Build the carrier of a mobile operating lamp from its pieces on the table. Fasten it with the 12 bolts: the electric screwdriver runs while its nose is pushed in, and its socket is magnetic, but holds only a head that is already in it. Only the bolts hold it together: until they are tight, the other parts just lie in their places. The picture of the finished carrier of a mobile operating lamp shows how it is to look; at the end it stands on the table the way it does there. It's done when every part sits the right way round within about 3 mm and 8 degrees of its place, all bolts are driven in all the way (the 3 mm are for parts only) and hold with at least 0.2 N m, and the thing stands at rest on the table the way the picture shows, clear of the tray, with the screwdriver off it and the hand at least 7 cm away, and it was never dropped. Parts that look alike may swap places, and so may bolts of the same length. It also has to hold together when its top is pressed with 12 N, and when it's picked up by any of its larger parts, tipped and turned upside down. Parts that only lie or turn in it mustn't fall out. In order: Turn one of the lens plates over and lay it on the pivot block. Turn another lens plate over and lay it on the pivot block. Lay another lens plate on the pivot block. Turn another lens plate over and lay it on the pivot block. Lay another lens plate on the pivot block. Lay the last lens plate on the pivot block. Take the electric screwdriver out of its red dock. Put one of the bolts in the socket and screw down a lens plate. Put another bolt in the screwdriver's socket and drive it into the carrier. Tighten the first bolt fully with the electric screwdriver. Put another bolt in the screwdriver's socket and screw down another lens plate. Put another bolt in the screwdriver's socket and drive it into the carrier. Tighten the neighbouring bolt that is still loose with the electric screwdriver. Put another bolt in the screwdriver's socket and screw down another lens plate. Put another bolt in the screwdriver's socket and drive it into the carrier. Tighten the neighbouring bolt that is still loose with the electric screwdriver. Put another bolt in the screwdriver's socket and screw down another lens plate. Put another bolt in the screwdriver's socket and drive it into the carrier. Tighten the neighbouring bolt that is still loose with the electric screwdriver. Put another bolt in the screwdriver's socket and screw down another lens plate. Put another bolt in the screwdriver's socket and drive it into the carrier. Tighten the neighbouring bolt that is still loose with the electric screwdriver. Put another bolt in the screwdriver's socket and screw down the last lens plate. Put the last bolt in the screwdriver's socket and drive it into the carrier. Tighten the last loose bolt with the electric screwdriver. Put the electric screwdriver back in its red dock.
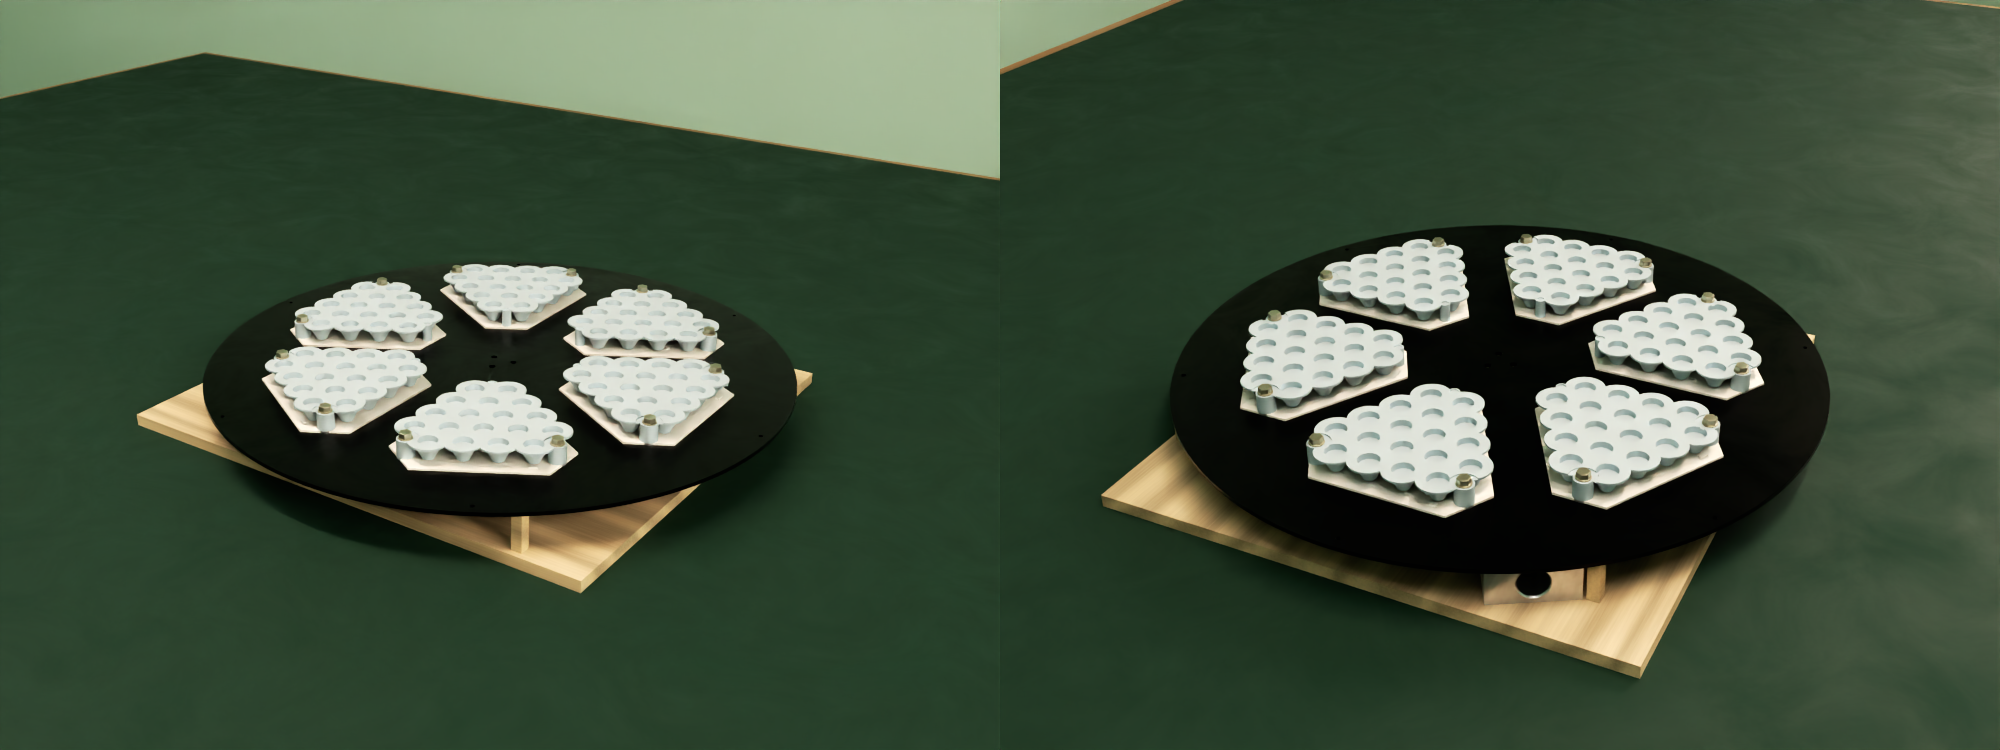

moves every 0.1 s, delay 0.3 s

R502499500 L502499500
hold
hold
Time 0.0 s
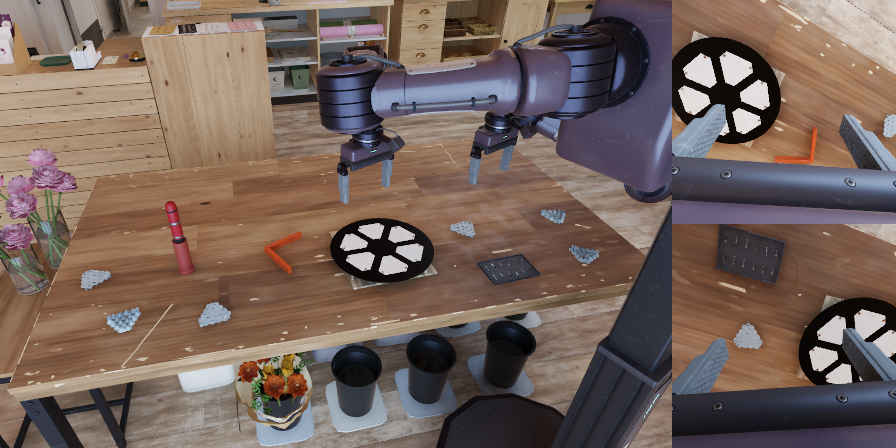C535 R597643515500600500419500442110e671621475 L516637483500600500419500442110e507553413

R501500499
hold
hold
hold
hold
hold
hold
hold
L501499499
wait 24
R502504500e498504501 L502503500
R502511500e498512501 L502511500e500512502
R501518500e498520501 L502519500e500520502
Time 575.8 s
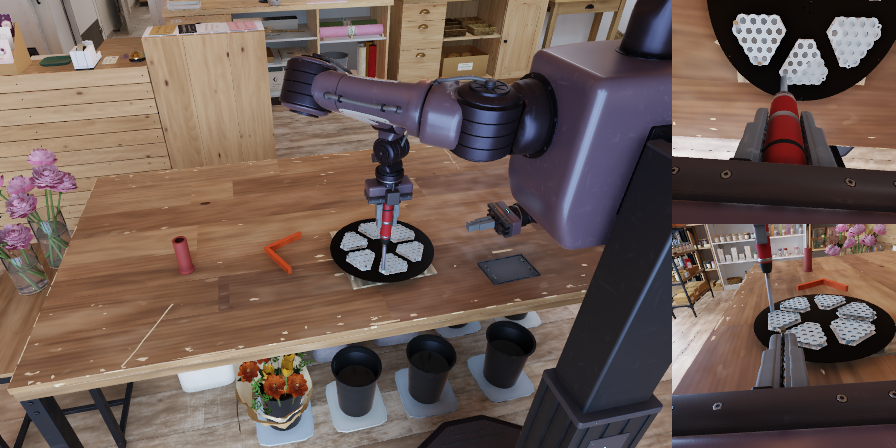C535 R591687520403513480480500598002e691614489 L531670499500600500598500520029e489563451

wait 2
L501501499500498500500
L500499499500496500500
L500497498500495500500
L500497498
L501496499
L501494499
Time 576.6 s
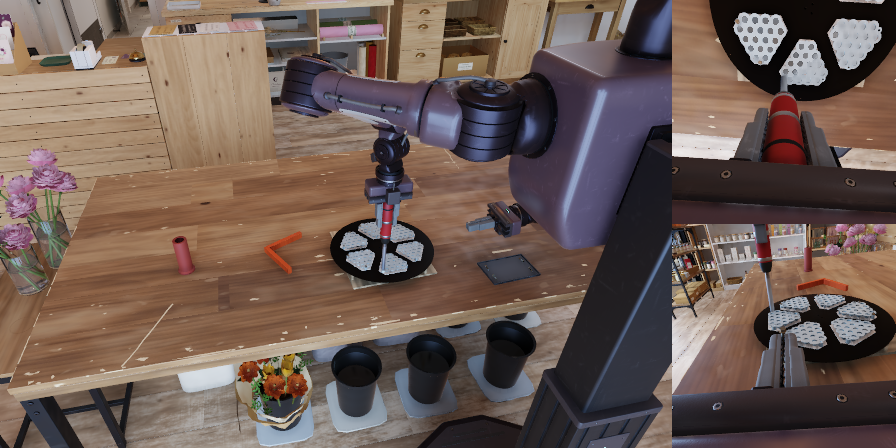C535 R591687520403513480480500598002e691614489 L531670499500600500597500523029e489563451

L501493499500500500500
L501495499
L501496499
hold
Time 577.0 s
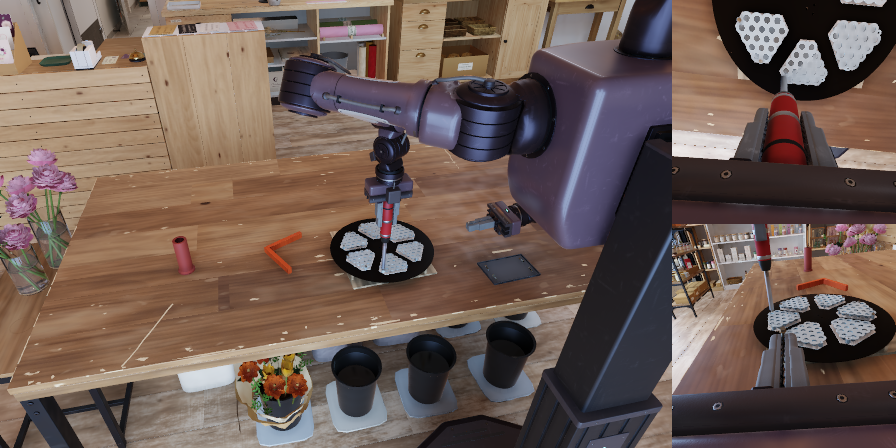C535 R591687520403513480480500598002e691614489 L531669499500600500597500525029e489563451

hold
hold
hold
hold
hold
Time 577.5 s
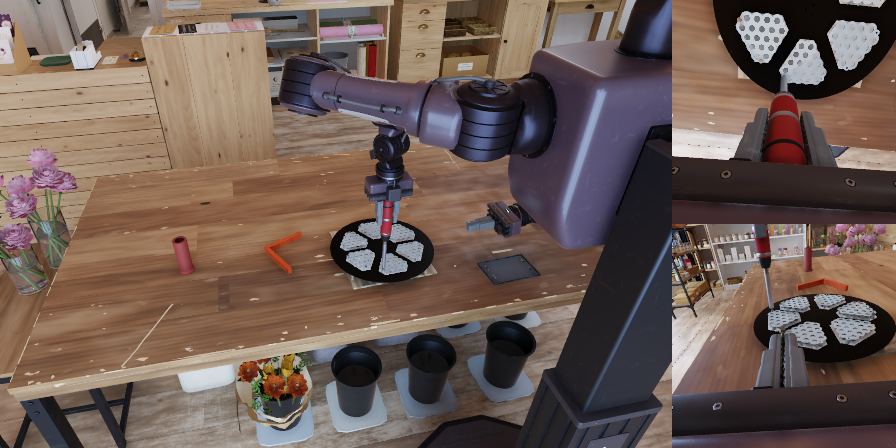C535 R591687520403513480480500598002e691614489 L531668499500600500597500525029e489563450

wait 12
L502494499
L504484499
L512478502
L525479507500501500500
L537481512
L544481514500501500500
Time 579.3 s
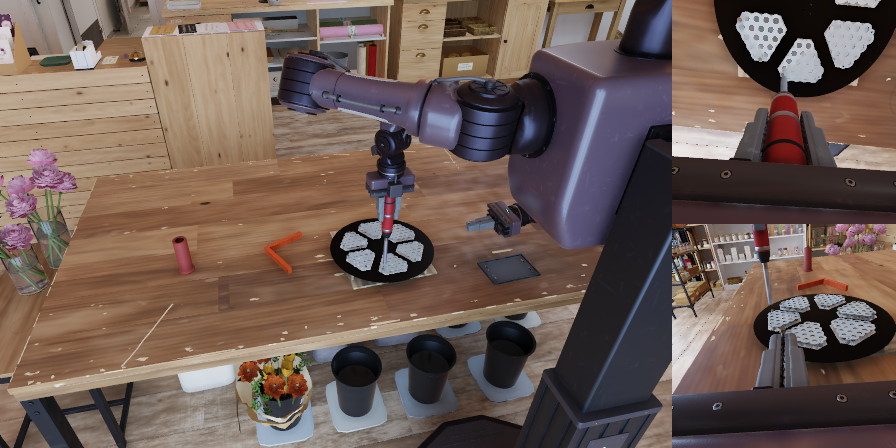C535 R591687520403513480480500598002e691614489 L532664499500600500597500525029e488562450

L546480515500501500500e527491535
Re496501500 L546479514500501500500e532485534
L545480514500501500500e535481531
L543481514500501500500
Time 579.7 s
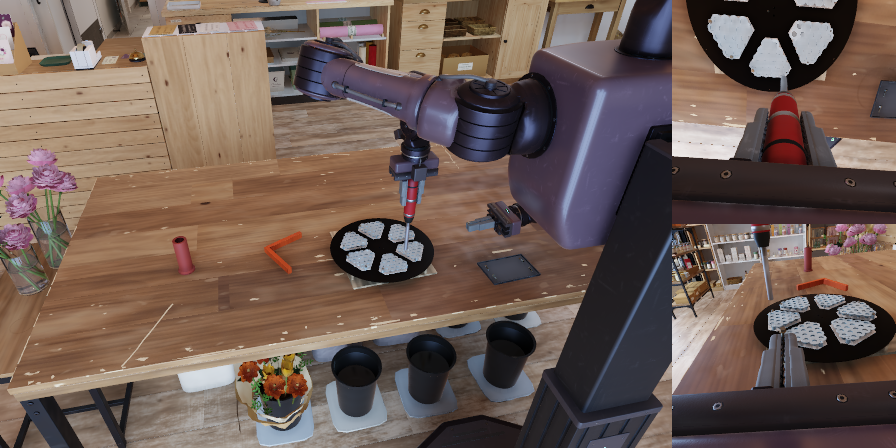C535 R591687520403513480480500598002e691614489 L549655505500600500597500524029e495559460

L543480516501501500500e538480525
L543482514
L541482513500501500500e537488518
L538483511500502499500
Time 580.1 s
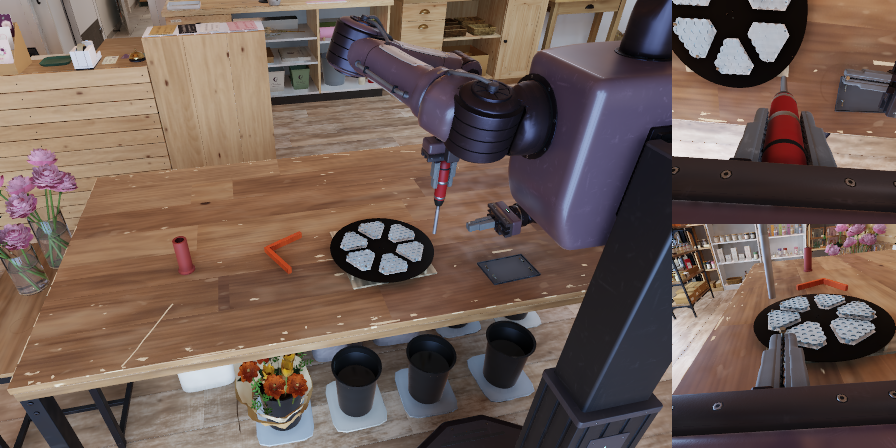C535 R592687520403513480480500598002e692614489 L569647512500600500597500522029e509552474

L531486510e531489510
L521494506
L511500502e515496505
L503501500
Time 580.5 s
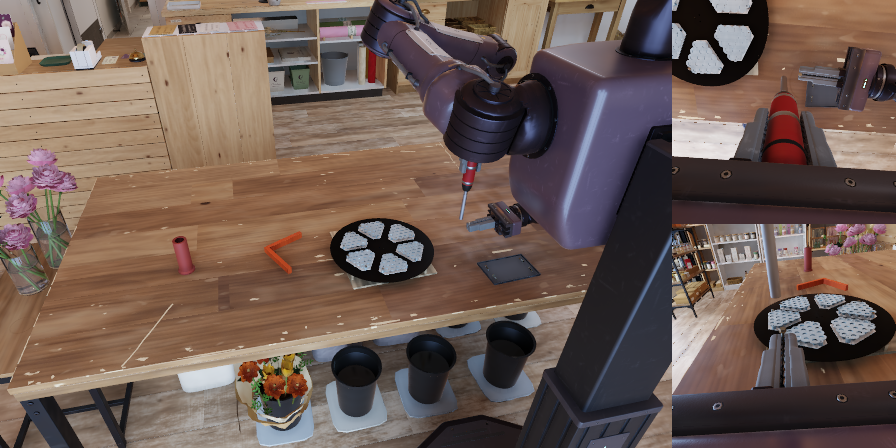C535 R592687520403513480480500598002e691614489 L587640519500600500598500520029e526546482

hold
hold
hold
hold
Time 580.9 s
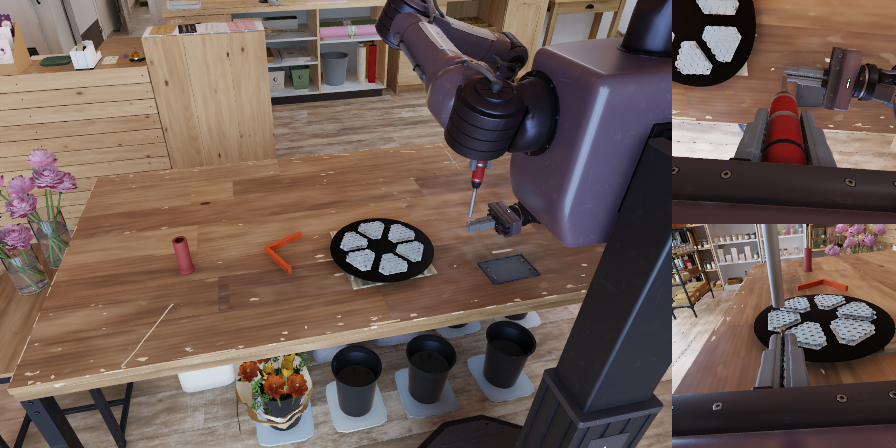C535 R592687520403513480480500598002e691613489 L591640520500600500598500520029e532543484

hold
hold
hold
hold
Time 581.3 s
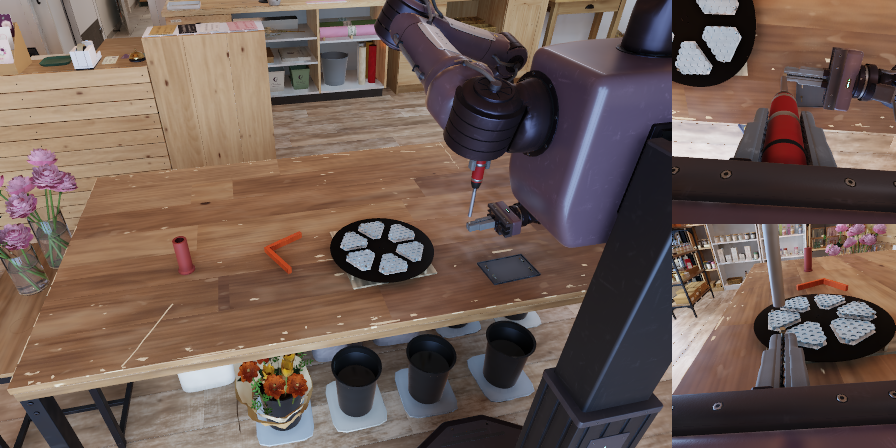C535 R592687520403513480480500598002e691614489 L591640520500600500598500520029e532543484

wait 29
L499500498
L500505498
L502511498
L502511499
L500509499
L499505499
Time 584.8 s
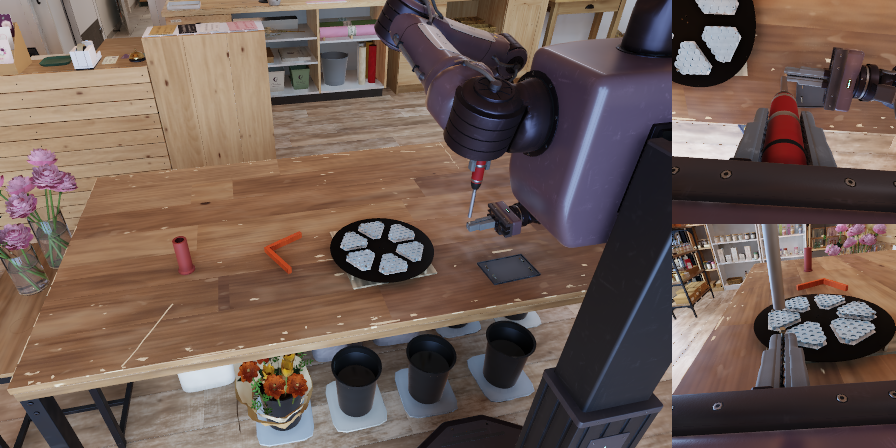C535 R592687520403513480480500598002e691614489 L591641520500600500598500520029e532544484

L499502499
L499501499
L499502499
R499497499 L499506499
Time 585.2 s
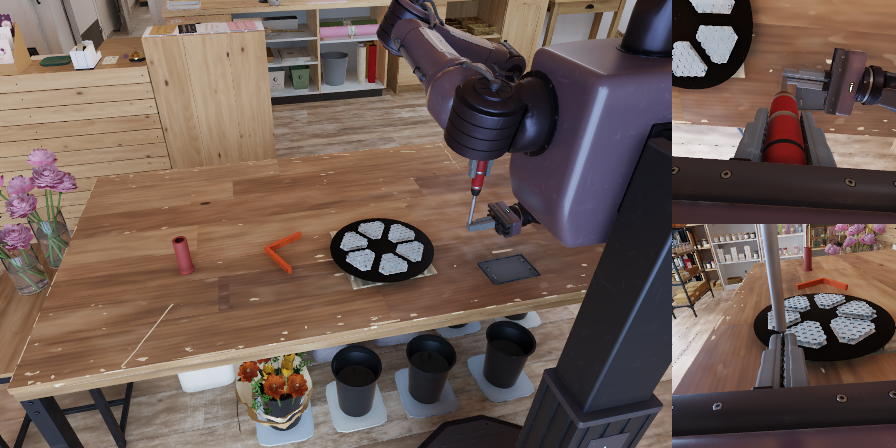C535 R592687520403513480480500598002e691614489 L592646520500600500598500520029e533546485

L500509499
L499507499
hold
L499500498
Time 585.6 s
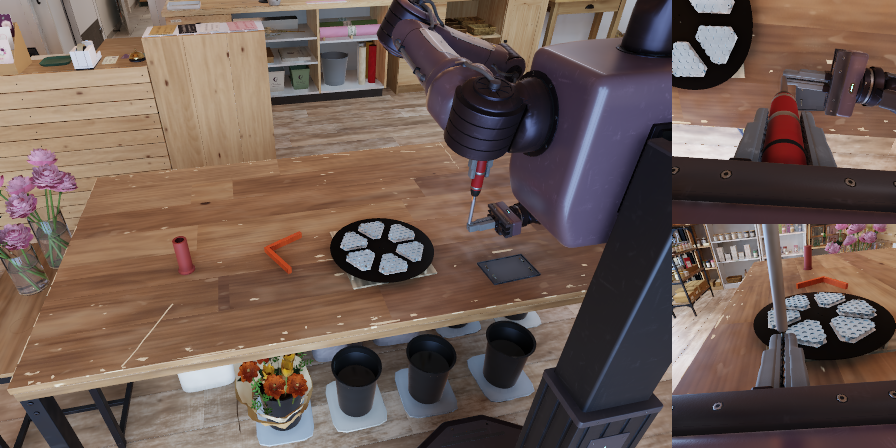C535 R592688520403514480480500598002e691613489 L592647521500600500598500520029e534547485

L500497498
L500498498
R500498498500500501500
hold
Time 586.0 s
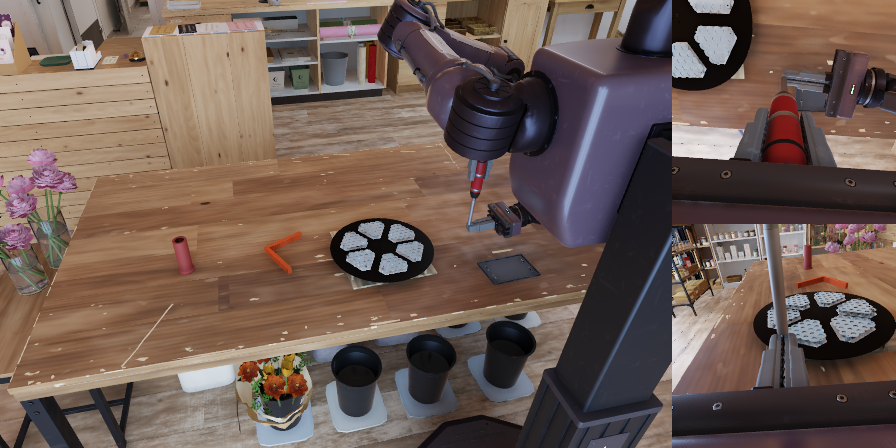C535 R592688520403514480480500598002e691613489 L592648521500600500598500520029e534547486

L499500499
R499498499
hold
hold
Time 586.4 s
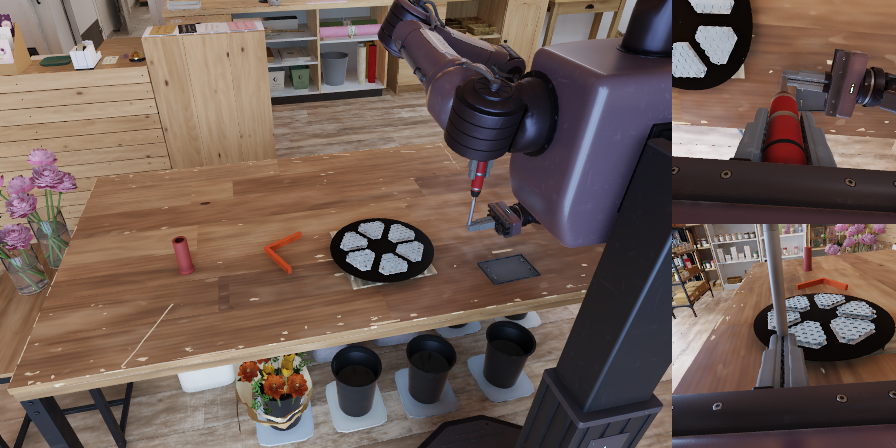C535 R592687520403513480480500598001e691614489 L592647521500600500598500520029e534547486

hold
hold
hold
hold
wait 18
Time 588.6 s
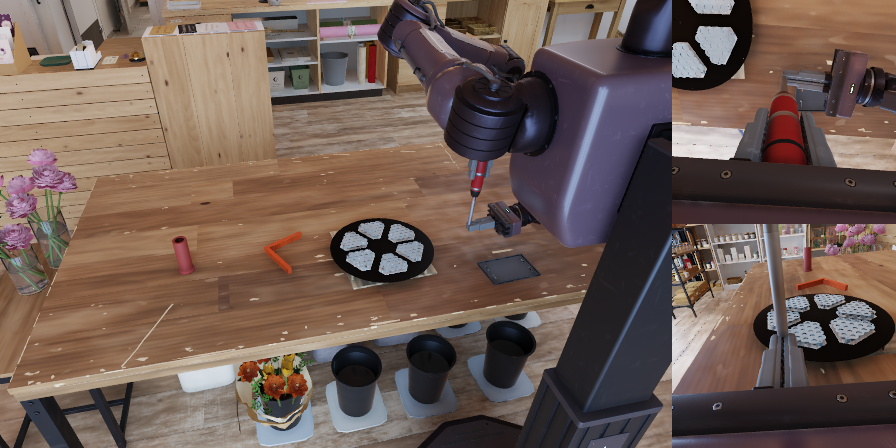C535 R592687520403513480480500598001e691614489 L592647521500600500598500520029e534547486

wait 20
R499498498500500500514
R500498498500500500508
hold
R499499499
hold
L499499498
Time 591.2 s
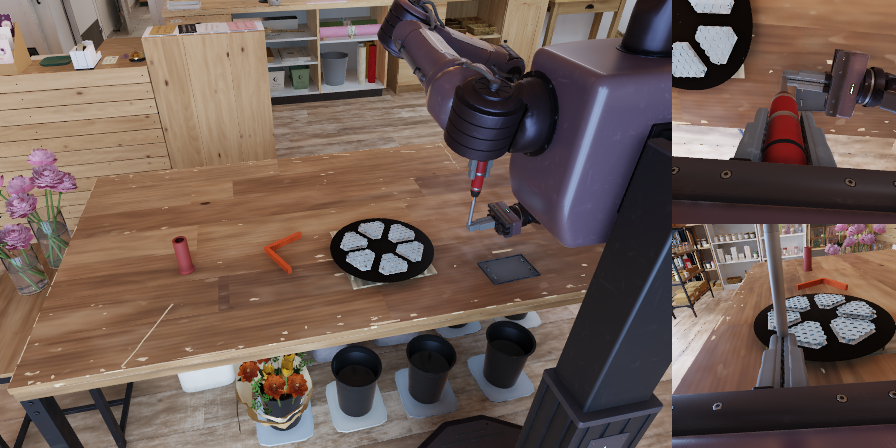C535 R592687520403513480480500598001e691614489 L592647521500600500598500520029e534547486

hold
hold
R505500499 L495497498
R516502501498501498500 L485495496
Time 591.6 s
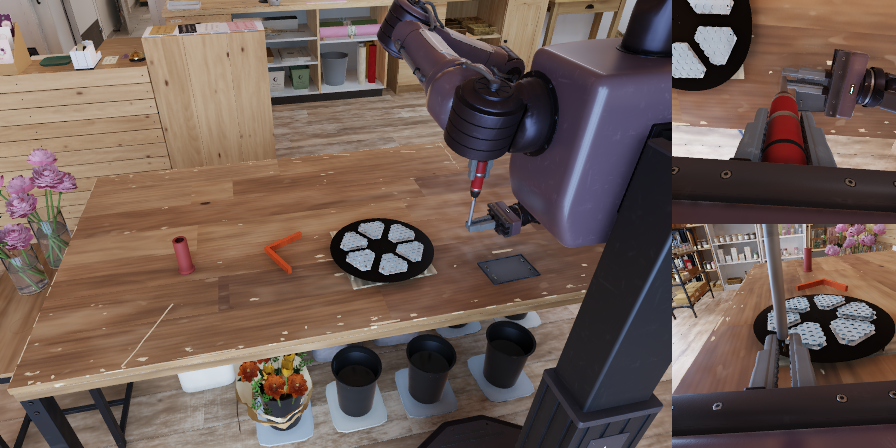C535 R591687520403513480480500598010e690614489 L592647521500600500598500520029e534547486

R523505501492502494500 L472496492
R519506497483504487500 L464503486500500501500
R515506495476506482500 L457509482e468500485
R513506496474508480500 L454512481
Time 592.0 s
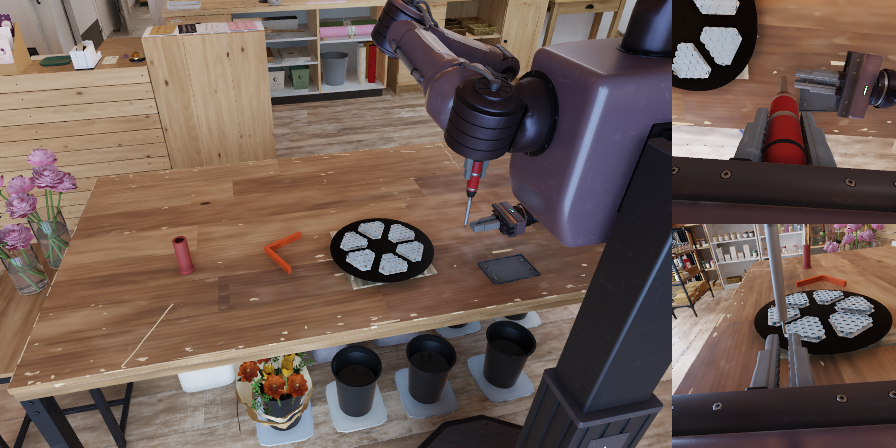C535 R596688521403515480481504598008e692613488 L588647520500600500598500520029e531547484

R513507495473510479500 L453513481
R513508494474512479500 L453514481
R513507494475514479500 L455514482e471504477
R514507494476515480500 L460516484
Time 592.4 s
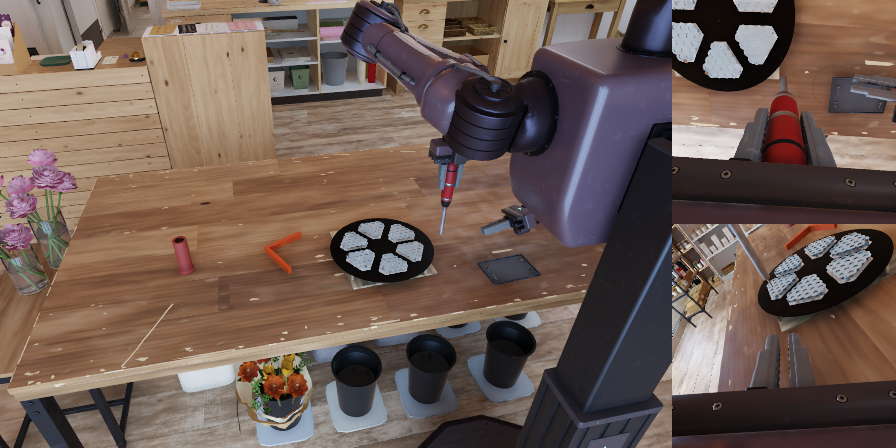C535 R603691520408534482497542591008e700608488 L569651513500600500598500520029e516547477

R514507494477517480500 L470518487
R513507494477518480500 L484519493e490517494
R514506495479520481500 L495514498
R515506495480522481500
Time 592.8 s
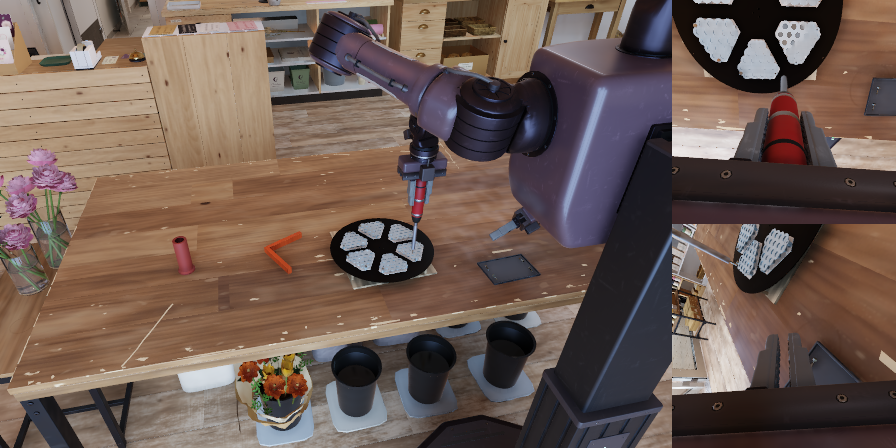C535 R609695518417553483528566569008e706604487 L552658506500600500598500520029e502549467

R516506494481523481500
R515505494483524481500 L501498498
R515505494484525481500
R515505494485526482500e499500504
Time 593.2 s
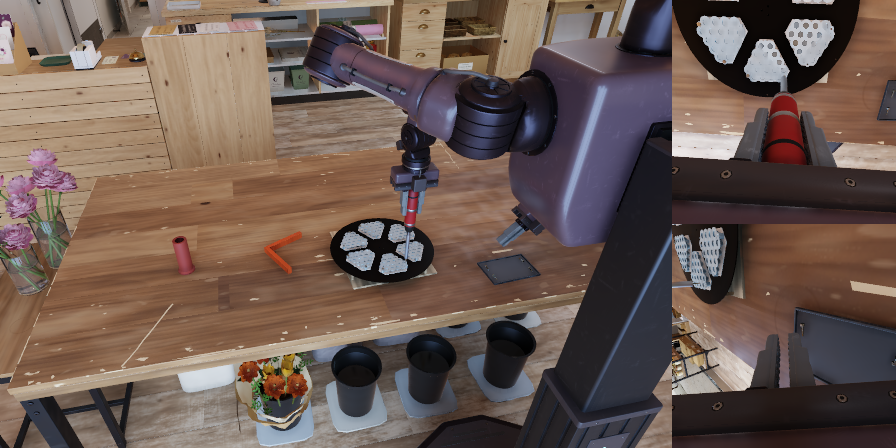C535 R615698516431571486566569530008e709602485 L547664505500600500598500520029e500554465

R514505494487527482500
R515504495489528482500
R515504495490530483500
R514504494492530483500
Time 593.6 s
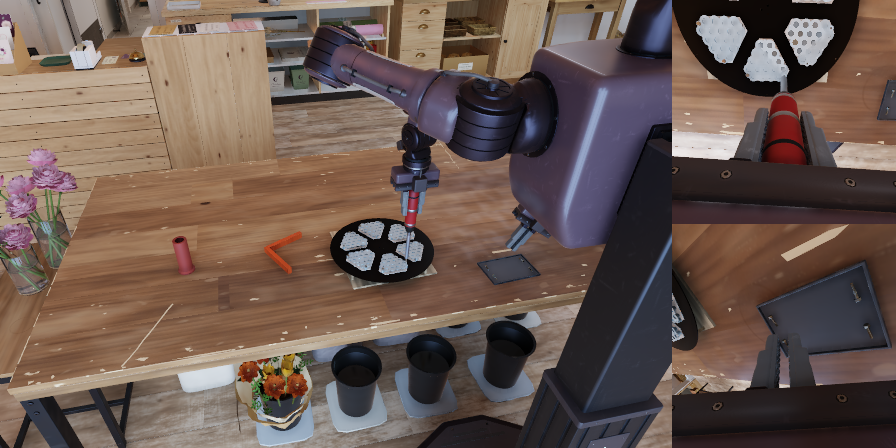C535 R623701513452587490587545479008e711602485 L548664504500600500598500520029e499554465

R514503494494531483500
R515503494496531484500
R515503495497530484500
R514503496499529486500
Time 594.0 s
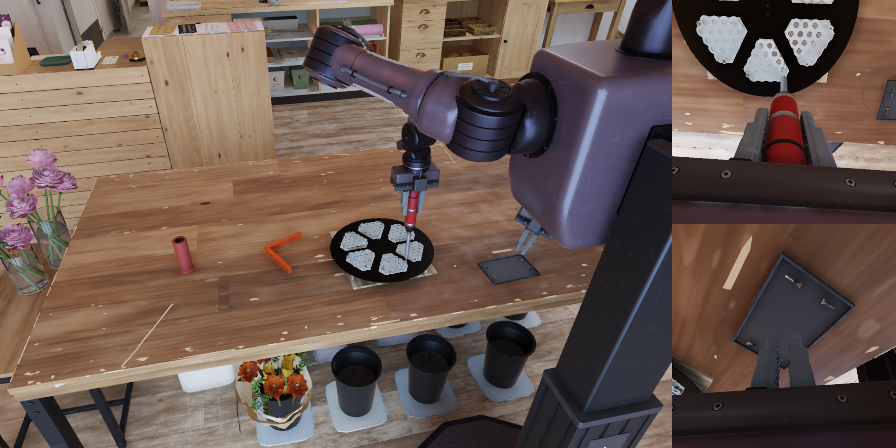C535 R629703511473596495575518436008e709604485 L548664504500600500598500520029e499555465

R512504496500524488500
R508507496500516492500
R505507498501509496500
R503504498501504498500
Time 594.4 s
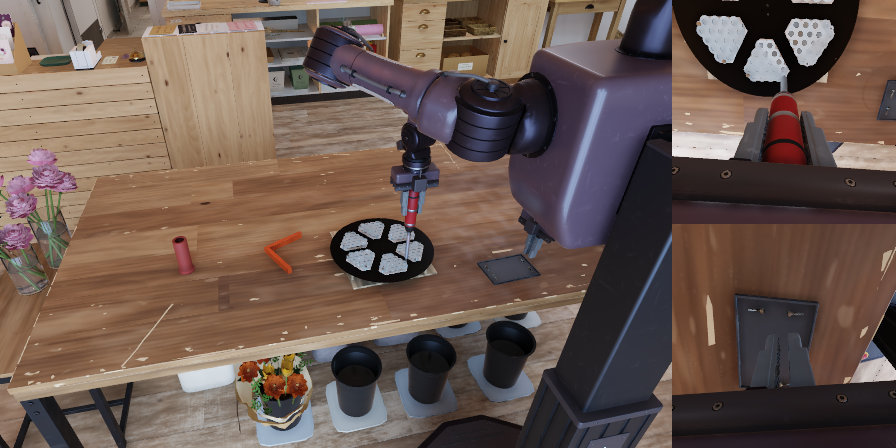C535 R636705510494600499541502409008e706607485 L548664504500600500598500520029e499555465

hold
hold
hold
hold
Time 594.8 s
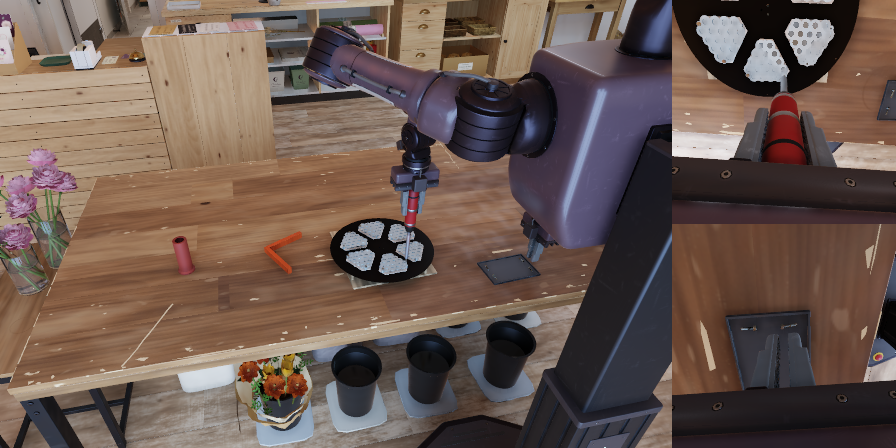C535 R638707509500600500529500404008e703609485 L548664504500600500598500520029e499555465

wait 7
R500499499
hold
hold
hold
hold
hold
hold
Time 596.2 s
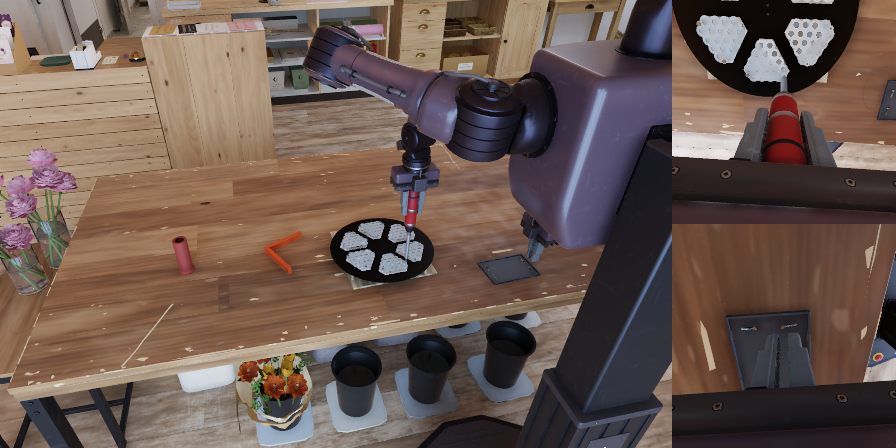C535 R638707509500600500529500404008e703609485 L548664504500600500598500520029e499555465

hold
hold
hold
hold
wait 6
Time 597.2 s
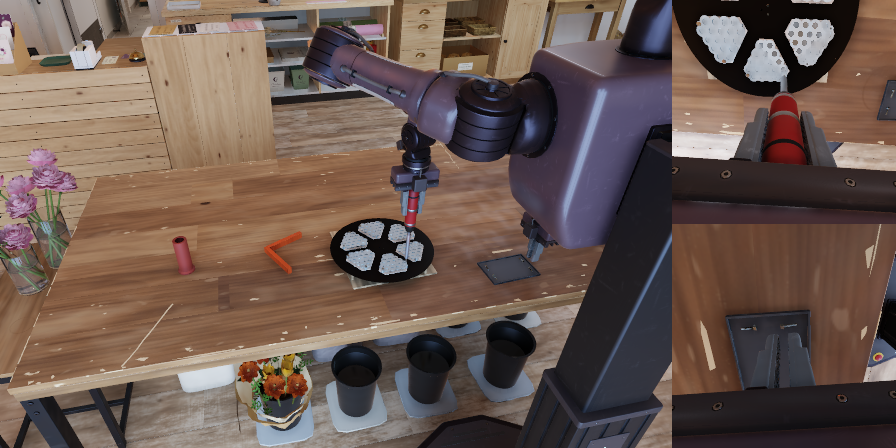C535 R638707509500600500530500404008e703609485 L548664504500600500598500520029e499555465

hold
hold
hold
hold
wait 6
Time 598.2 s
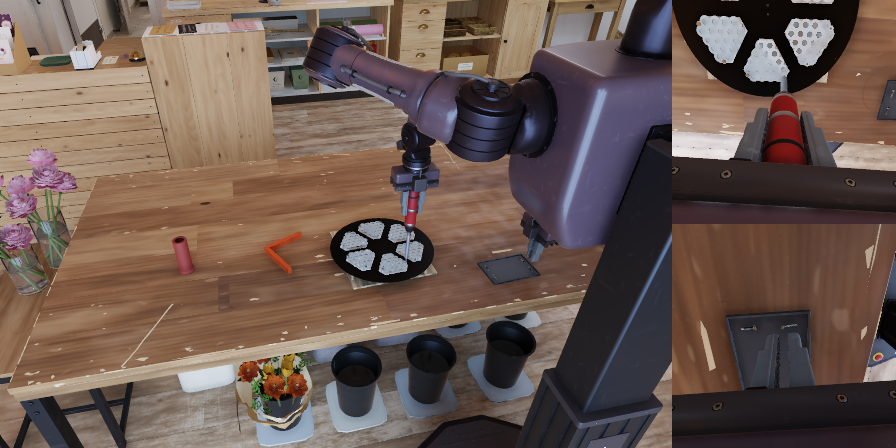C535 R638707509500600500529500404008e703609485 L548664504500600500598500520029e499555465

hold
hold
hold
hold
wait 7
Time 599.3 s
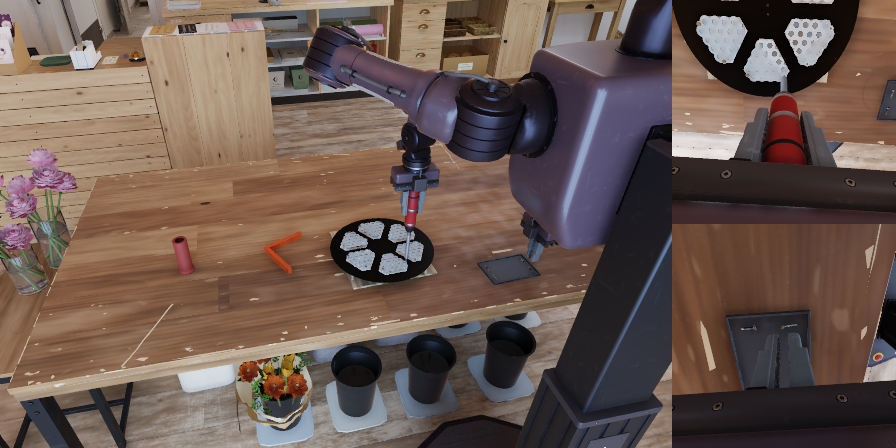C535 R638707509500600500529500404008e703609485 L548664504500600500598500520029e499555465

hold
hold
hold
hold
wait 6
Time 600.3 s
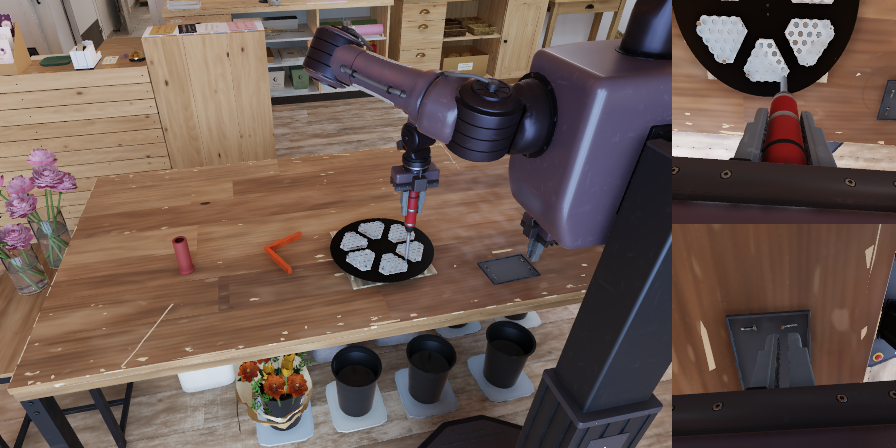C535 R638707509500600500529500404008e703609485 L548664504500600500598500520029e499555465

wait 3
R500502499 L500499499
R500509500500499500500 L501501498
R500515500500498500500 L501504498
R500514500 L501504498e500508501
R500511500e495502502 L501502499
R500507499 L501501498e499508500
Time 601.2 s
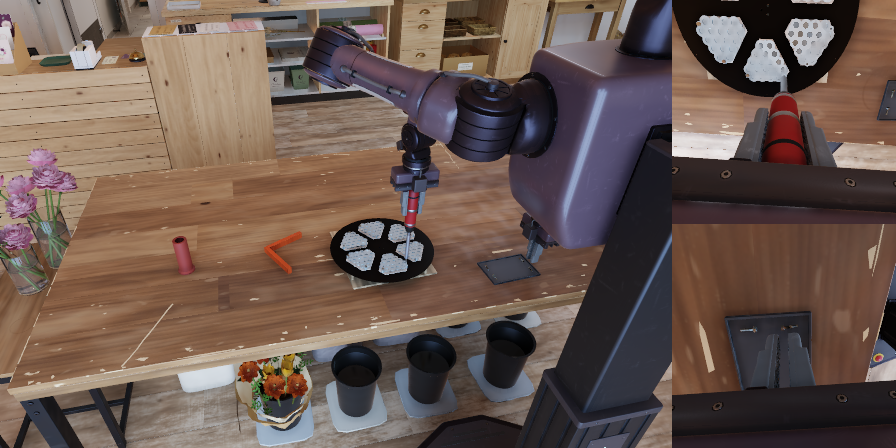C535 R638709509500600500530500405008e703610485 L548665504500600500598500520029e499555465

R499504499 L501500499
R501504498 L500501498
R501503499
R500502499
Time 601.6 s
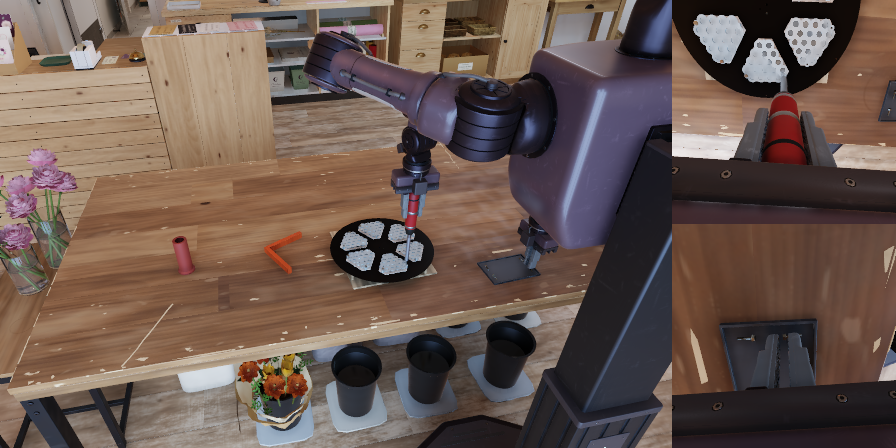C535 R638714510500600500531500405008e701611485 L548666504500600500598500520029e499558465

R500501499
R500501499500500500492
hold
hold
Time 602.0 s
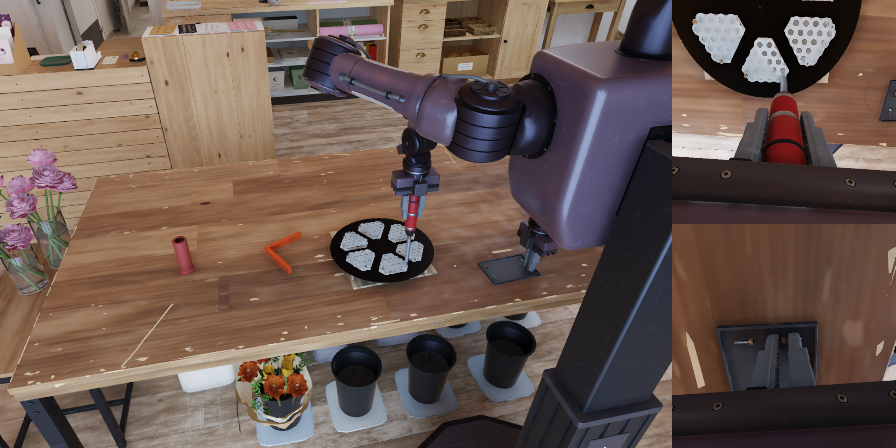C535 R638716510500600500531500405008e701612485 L548667504500600500598500520029e499559465

hold
hold
hold
R502503498
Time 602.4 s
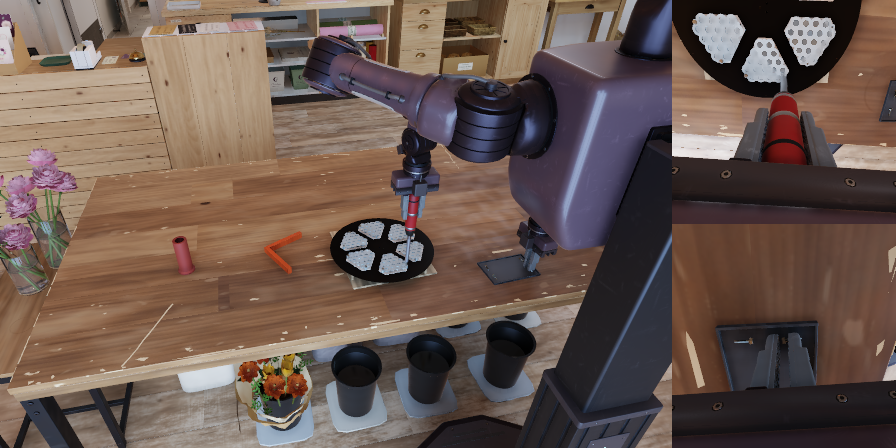C535 R638716510500600500531500405007e700612485 L548667504500600500598500520029e499559465

hold
hold
hold
hold
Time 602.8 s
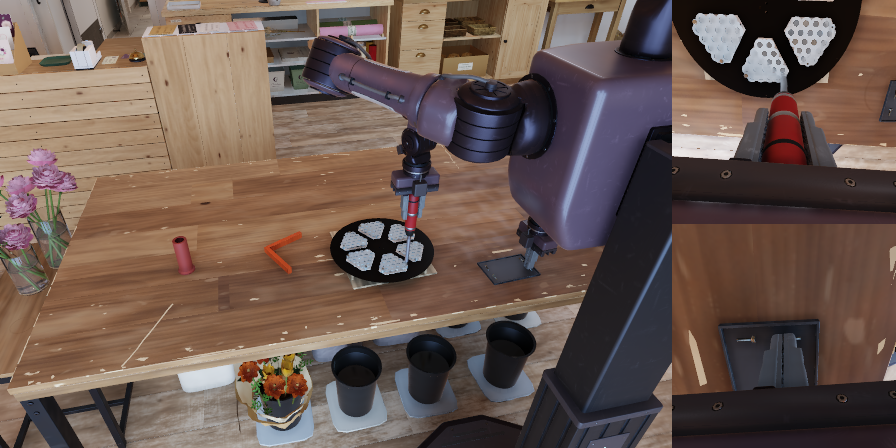C535 R637715510500600501531501405000e700612485 L548667504500600500598500520029e499559465

hold
hold
hold
hold
hold
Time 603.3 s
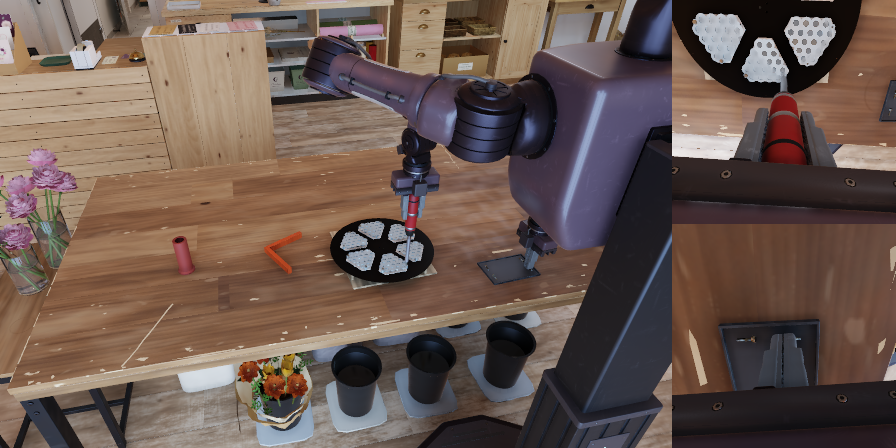C535 R637715510500600501531501405000e701612485 L548667504500600500598500520029e499559465

hold
hold
L501499499
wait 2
L501499499
L501501499
L500502499
L500502498
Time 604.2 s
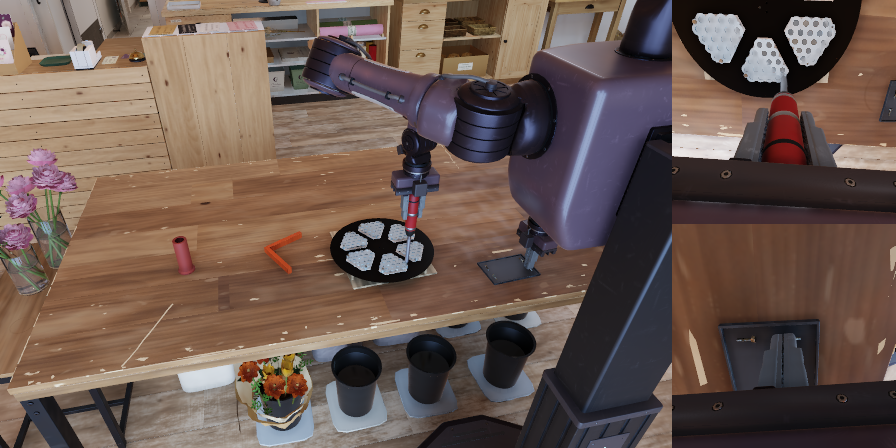C535 R637715510500600501531501405000e701612485 L548667504500600500598500520029e499559465

L501501498
L501500499
L501500499
hold
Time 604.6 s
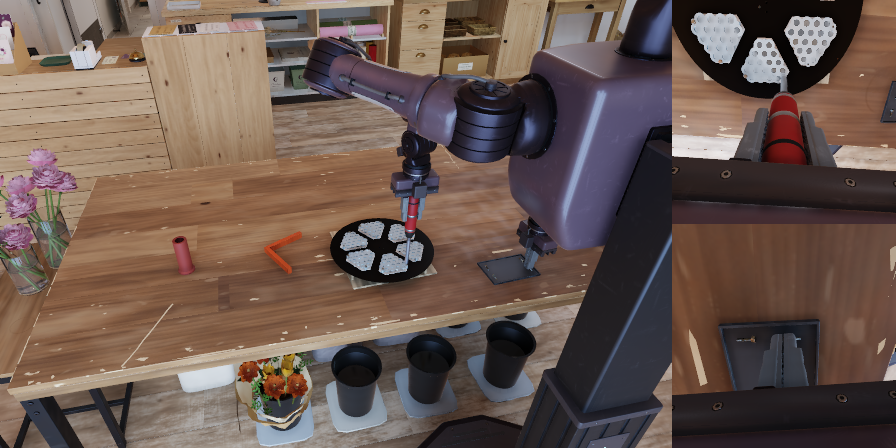C535 R637715510500600501531501405000e701612485 L548669504500600500598500520029e499559465

L500499499
L500499499
hold
hold
hold
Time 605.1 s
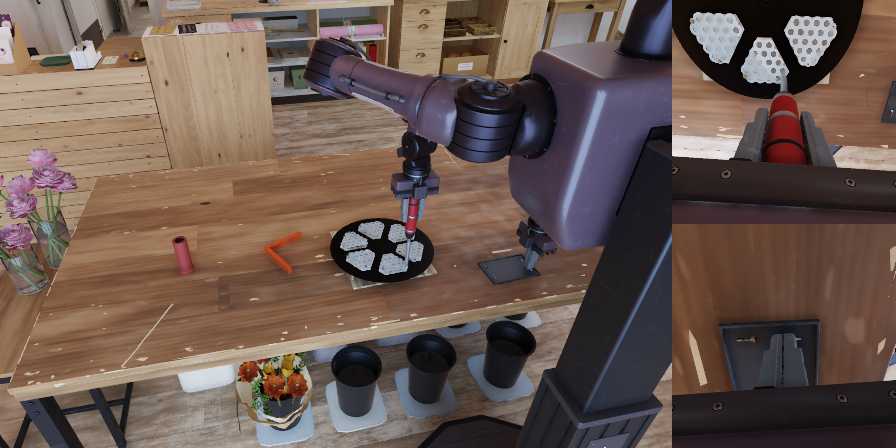C535 R637715510500600501531501405000e701612485 L548669504500600500598500520029e499560465

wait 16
R502503498499500500514
R502503498499500500509 L501500499
L501501499
L501503499
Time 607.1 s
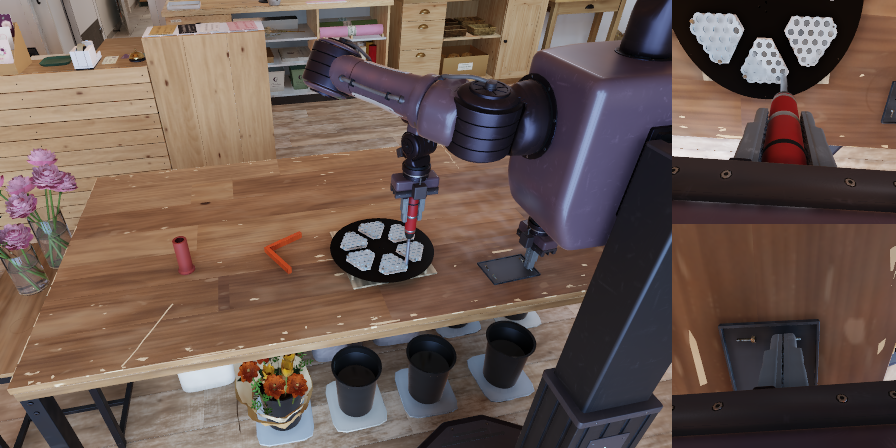C535 R637715510500600501531501405000e701612485 L548669504500600500598500520029e499560465

L501504499
hold
R501499498 L500502499
R501489498500499500500
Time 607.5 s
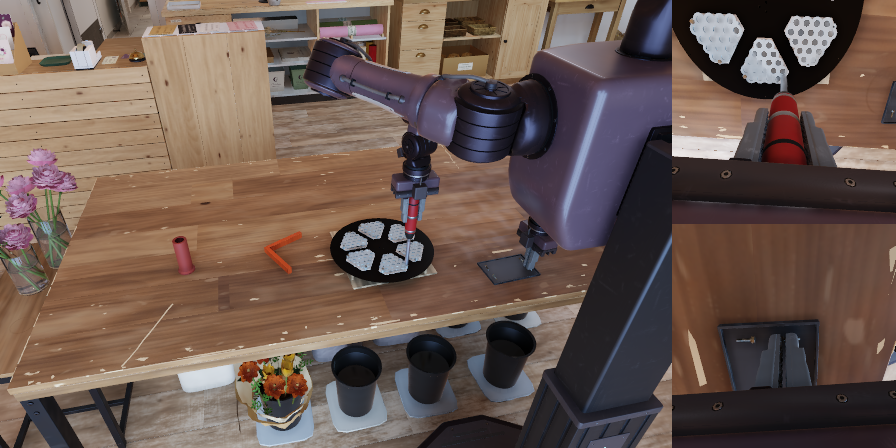C535 R637715510500600500531500405008e700612485 L548669504500600500598500520029e499560466

R499478499501495500500 L500503499
R495473502501486500500
R491474503500476500540
R487480504499468499540
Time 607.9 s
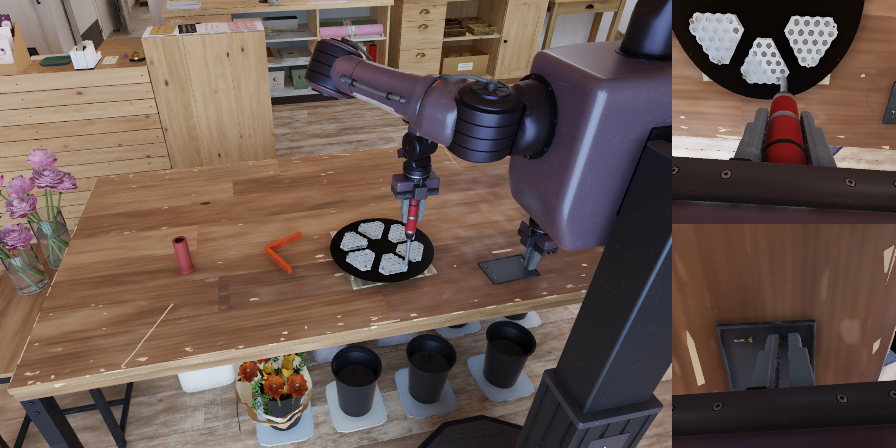C535 R638714509500600500532500405008e701611485 L548670504499600500598501520029e499560466

R485487504500464499540
R486489504500463500540 L500503499
R486488504500462500540
R487488504500462500540 L500503498
